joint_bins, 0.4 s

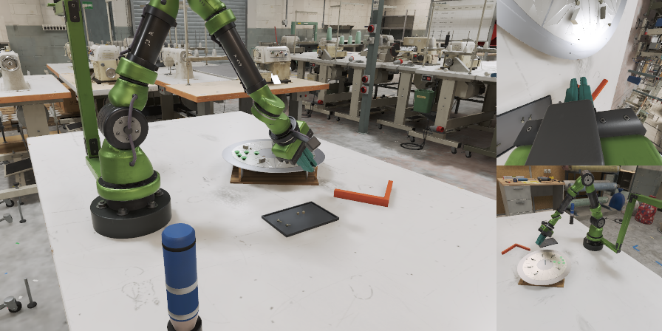R joints 2 20 -23 132 -63 -32 -38, 421 -105 82, 66 7 -75, 73 19 66, 6. Camera -172 -743 401, 51 79 -35, 84 -54 1

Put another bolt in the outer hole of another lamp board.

94 117 139 119 151 215 137 0
